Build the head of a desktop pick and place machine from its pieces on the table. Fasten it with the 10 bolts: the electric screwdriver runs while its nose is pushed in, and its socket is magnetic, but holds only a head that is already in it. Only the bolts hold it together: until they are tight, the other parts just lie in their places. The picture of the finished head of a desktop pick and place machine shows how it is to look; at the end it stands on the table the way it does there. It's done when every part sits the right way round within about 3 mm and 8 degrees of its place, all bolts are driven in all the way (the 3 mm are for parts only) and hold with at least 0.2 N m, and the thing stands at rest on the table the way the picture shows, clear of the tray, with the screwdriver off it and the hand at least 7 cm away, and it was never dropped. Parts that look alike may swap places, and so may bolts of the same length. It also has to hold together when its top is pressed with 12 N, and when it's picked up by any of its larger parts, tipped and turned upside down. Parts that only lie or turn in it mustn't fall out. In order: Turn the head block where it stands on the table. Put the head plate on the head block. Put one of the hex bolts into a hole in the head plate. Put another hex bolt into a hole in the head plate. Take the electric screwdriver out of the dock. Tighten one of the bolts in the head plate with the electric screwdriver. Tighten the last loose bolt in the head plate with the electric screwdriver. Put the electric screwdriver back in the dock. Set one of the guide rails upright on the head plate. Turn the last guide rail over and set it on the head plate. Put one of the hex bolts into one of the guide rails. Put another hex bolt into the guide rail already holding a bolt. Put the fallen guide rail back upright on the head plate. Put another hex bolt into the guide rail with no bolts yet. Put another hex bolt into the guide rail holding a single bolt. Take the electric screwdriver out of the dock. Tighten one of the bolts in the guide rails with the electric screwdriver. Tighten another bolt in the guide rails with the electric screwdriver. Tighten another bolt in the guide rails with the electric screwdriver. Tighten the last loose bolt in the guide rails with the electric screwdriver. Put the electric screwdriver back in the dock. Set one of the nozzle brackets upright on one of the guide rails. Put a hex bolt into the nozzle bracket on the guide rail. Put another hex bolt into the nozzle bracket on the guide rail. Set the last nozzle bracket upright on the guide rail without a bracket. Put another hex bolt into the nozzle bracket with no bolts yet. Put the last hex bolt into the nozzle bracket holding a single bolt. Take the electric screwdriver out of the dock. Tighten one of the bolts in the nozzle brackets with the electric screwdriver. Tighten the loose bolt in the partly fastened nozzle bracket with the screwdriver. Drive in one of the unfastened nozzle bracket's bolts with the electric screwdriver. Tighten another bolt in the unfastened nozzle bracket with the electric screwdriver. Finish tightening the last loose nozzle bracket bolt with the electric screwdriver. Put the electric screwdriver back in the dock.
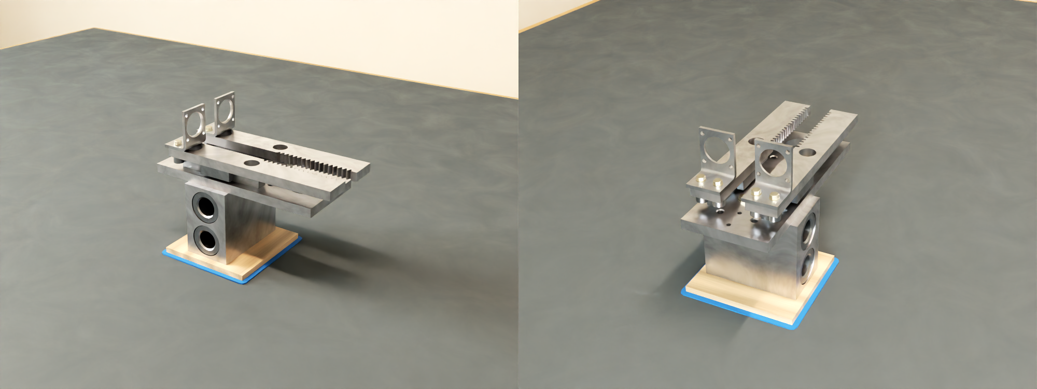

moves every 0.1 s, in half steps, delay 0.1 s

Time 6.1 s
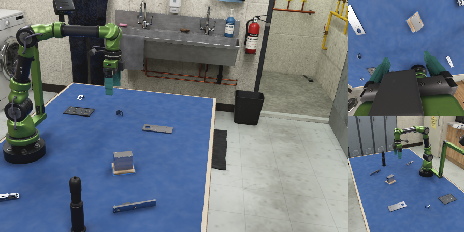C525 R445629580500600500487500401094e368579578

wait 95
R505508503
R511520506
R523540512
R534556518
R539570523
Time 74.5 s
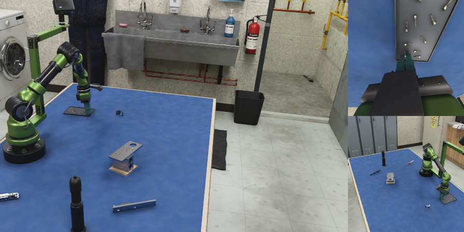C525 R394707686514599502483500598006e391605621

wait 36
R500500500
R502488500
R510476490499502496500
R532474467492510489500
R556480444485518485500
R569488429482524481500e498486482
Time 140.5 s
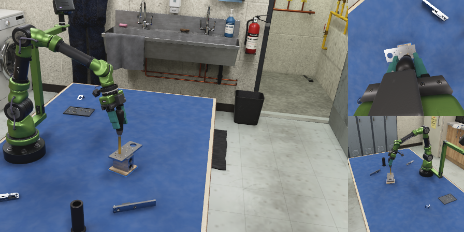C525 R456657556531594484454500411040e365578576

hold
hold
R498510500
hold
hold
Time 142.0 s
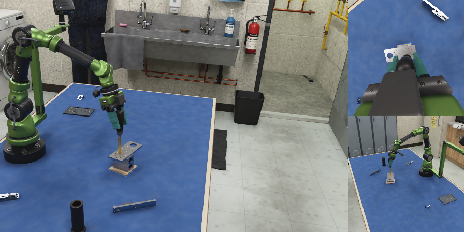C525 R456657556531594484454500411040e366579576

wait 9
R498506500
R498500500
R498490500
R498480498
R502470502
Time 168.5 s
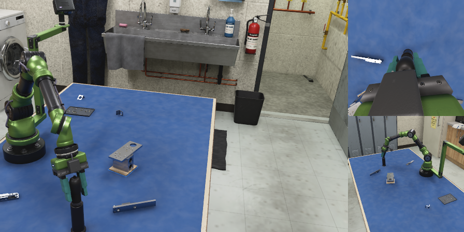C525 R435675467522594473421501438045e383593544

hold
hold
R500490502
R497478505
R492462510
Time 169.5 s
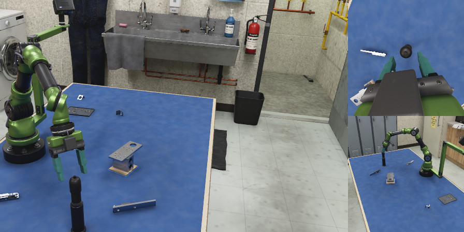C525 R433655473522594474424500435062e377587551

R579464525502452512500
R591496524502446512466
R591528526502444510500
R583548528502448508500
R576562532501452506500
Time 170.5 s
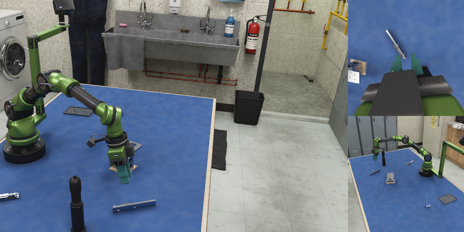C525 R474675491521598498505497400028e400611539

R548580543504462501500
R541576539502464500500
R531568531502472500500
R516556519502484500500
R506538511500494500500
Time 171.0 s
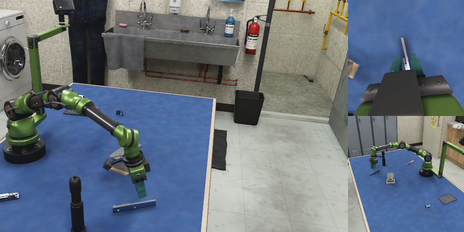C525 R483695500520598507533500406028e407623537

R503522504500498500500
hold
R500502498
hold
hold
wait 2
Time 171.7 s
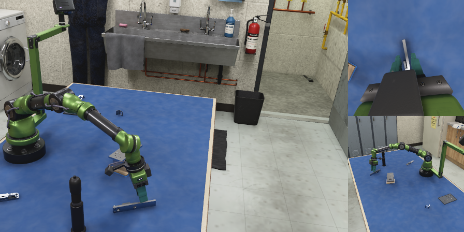C525 R483698500520598507534500406028e408624537

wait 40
R500508500
R500516500500502500500
R500520500
R502518500
R502518500
R500516500
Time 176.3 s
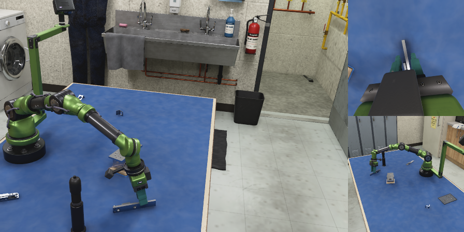C525 R483702500520598507533500406028e408626536

R500514500
R500508500
R500504500
hold
hold
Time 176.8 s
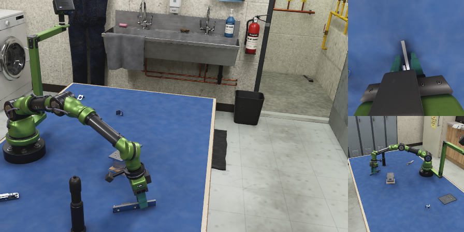C525 R483705500520598507533500406028e409627536

R500500500500500500472
hold
hold
hold
hold
hold
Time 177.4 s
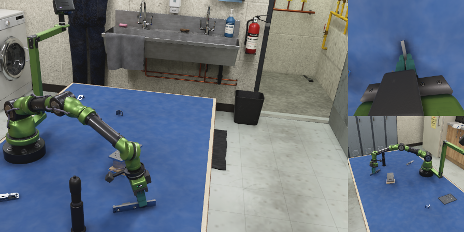C525 R483705500520598507533500406008e409627536

hold
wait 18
R500494502
R500482502
R496466501495504505500
R490456500489514515500
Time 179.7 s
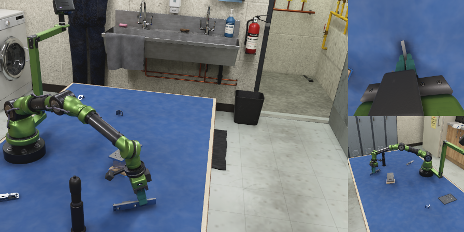C525 R483701500519598505532499405008e408625537

R484460503480526524500
R479474506470534533500
R477488509464538532500
R479496508458540527500
R483500506453540522500
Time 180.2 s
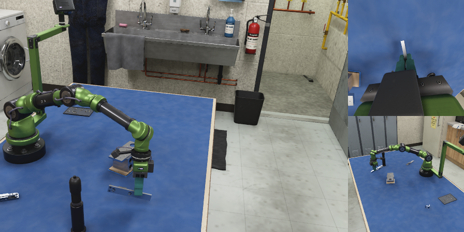C525 R478695502491597476504476403008e416624552

R489498506450538514500
R495494507446536507500
R498494509445534501500
R502492510444530495500
R507492513445526491500
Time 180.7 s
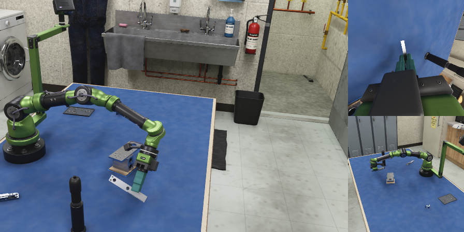C525 R477694504472574439476433430008e423632569

R509504514453522489500
R506524509468514492500
R505538503481508496500
R502540502
R502534500
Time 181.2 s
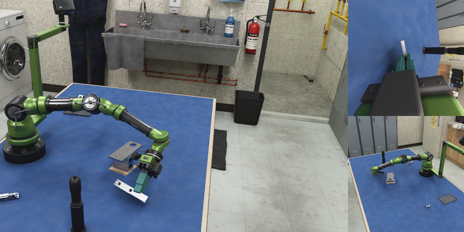C525 R478699506468557425464419454008e426643574

R500522500
R500514500
R500508500
R500504500
hold
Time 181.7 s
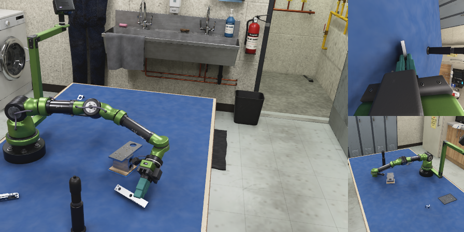C525 R478704506468557425464419453008e426648574

hold
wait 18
R500502500500500498514
R500502500500500498505
R500502500500500500500
hold
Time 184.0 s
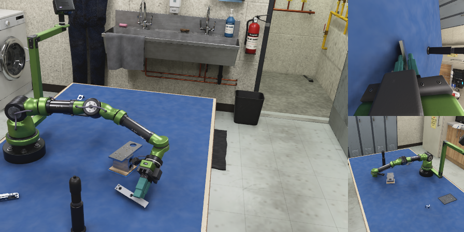C525 R478704506468557425464419453013e426648574

hold
R500500502
R499500506
R502500510
R502500512
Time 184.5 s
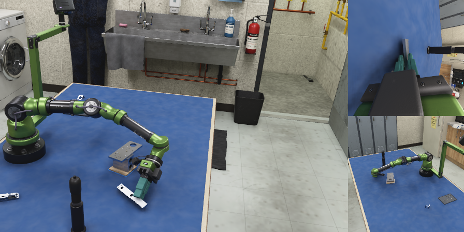C525 R478704508468557425464419454013e426648575

R505500513
R507498513
R507492517
R508484521502500500500
R501472514514502497500
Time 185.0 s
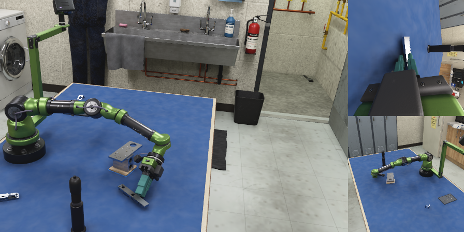C525 R480703511468557425464419453013e427648576

R489464504531504492500
R476470493546508487500
R469478488558510482520
R467484490561510477500
R470488502560508472500
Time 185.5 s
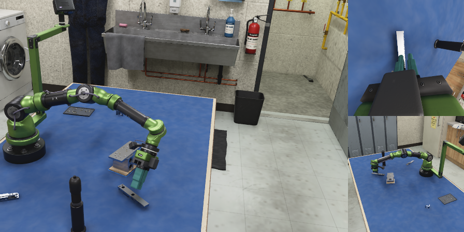C525 R474695511475588459451452428013e420625566

R478494513555508468500
R487498517550508465500
R493512516537508472500
R495526513525506481500
R498526509513502491500
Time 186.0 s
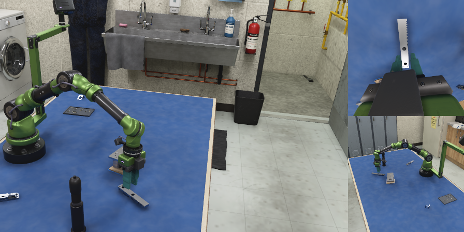C525 R471697514497600496440495420033e410612555

R498516500504500497500
R500508498
hold
hold
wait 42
R500502500500502500500
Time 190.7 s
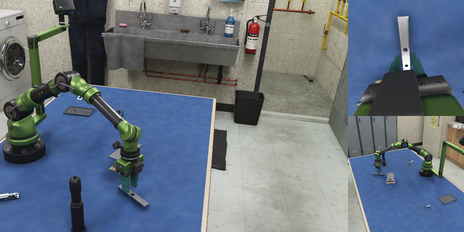C525 R470700515500600499439500421033e409612553

R500506500502506500500
R500508500502510502500
R502510500500516502500
R502514500500516500500
R500520500500510500500
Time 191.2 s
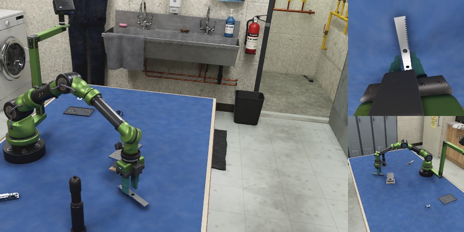C525 R471702515499600500432500427033e410614552

R500522500
R500516500500502500500
R500510500
R498506500
hold
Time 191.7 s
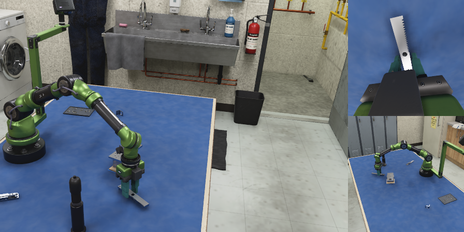C525 R470706515499600500429500429033e411616552

hold
R500500500500500500467
hold
hold
hold
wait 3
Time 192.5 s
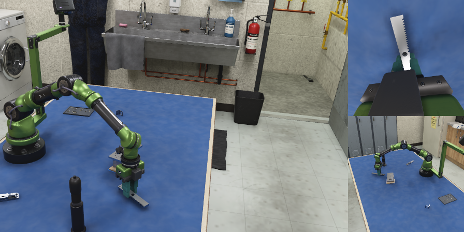C525 R470706515499600501429500429023e411616552

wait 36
R500492498
R502480498
R503458505500492500500
R500438518500480500500
R499430537502464500500
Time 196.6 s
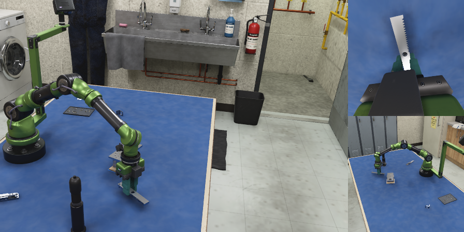C525 R470700515499600500433500426023e409611553

R499432553502448500500
R497440564502440500500
R493448565502436498500
R488456564502436498500
R487462566502436500500
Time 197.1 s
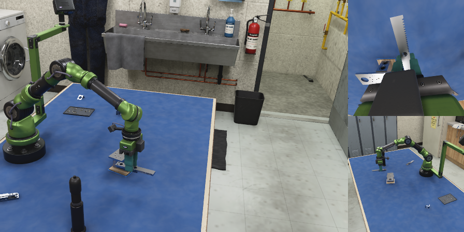C525 R469685529500600501472501404023e403601559

R487470568502436500500
R484474564500436500500
R482478561500436498500
R477482560500436498500
R475488558500436500500
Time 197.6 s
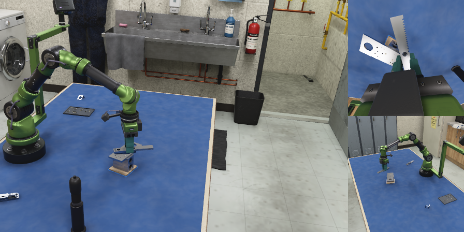C525 R465676546500600502533501406023e394593564

R473494559498436500500
R471498557498438500500
R470500553498440500500
R474510542500452500500
R483524528500468500500
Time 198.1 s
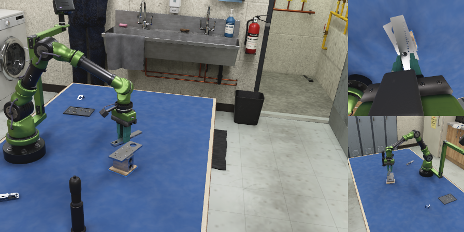C525 R457675563500600500583500444023e386586569

R491528514500482500500
R497520505
R500510500
R500502500
hold
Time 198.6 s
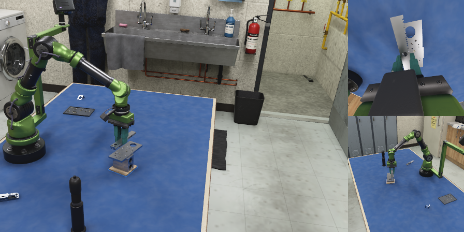C525 R455680566500600500589500454023e386587569

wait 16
R500500500
R500510500
R502520502
R502522502
R500518502
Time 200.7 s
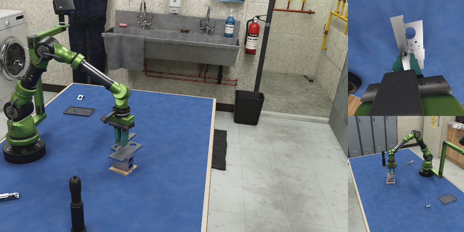C525 R456684566500600500589500454023e388588568

R498512502
R500508500
hold
R500502500
hold
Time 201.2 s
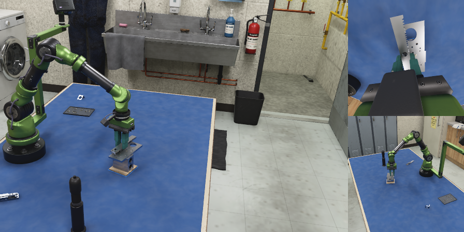C525 R455686566500600500589500454023e389588568

R500500502
hold
R498502500
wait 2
R500502500
R502504500
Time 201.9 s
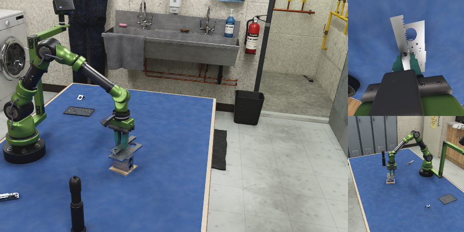C525 R455686566501600500589499454023e389588568

R500504500
hold
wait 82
R500502500502500500515
R500502500502500500505
hold
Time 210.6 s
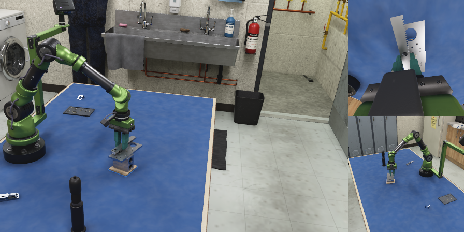C525 R455686566500600499589500454023e389588568

hold
R500500500
hold
R500498500
R500490500
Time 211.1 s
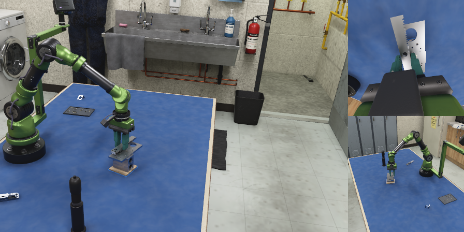C525 R455687566500600500589500454028e389589568

R498478500
R497458495
R496446482500502500500
R484466452500506500500
R470496420500510502503
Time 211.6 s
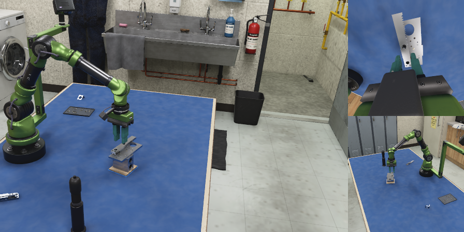C525 R454677561500600500588500452028e384586568

R463510408500512502500
R459512410500514502500
R453512411498514502500
R448512415498512500503
R441514420500514500495
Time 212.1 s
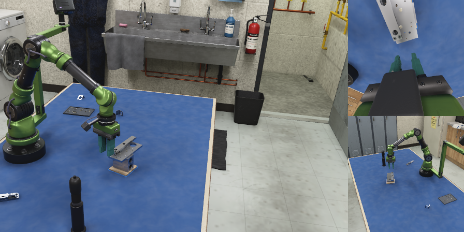C525 R442680537499600500582501442031e379585562

R434516428500514502500
R430516428500514502500
R429514431500514500505
R425514434500514500500
R425514440500516500500
